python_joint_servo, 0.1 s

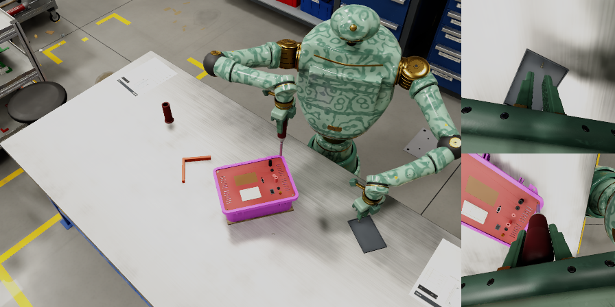R joints 115 52 -94 136 140 -109 42, 333 -189 308, 0 0 -100, -97 24 0, 35. L joints 76 38 -91 92 100 -87 127, 488 175 69, 0 -8 -100, -72 69 -5, 15. Torso joints 329. Base. Camera 1463 47 1521, -60 -24 -76, -31 95 -6
right.servo_j([2.012, 0.913, -1.640, 2.369, 2.443, -1.897, 0.728])
right.gripper.move(0.035)
left.servo_j([1.325, 0.656, -1.587, 1.605, 1.753, -1.518, 2.220])
left.gripper.move(0.015)
torso.move(0.329)
base.move(0.000, 0.000, 0.000)

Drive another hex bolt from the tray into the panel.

right.servo_j([2.015, 0.913, -1.639, 2.369, 2.447, -1.898, 0.728])
right.gripper.move(0.022)
left.servo_j([1.303, 0.613, -1.623, 1.566, 1.692, -1.537, 2.207])
left.gripper.move(0.012)
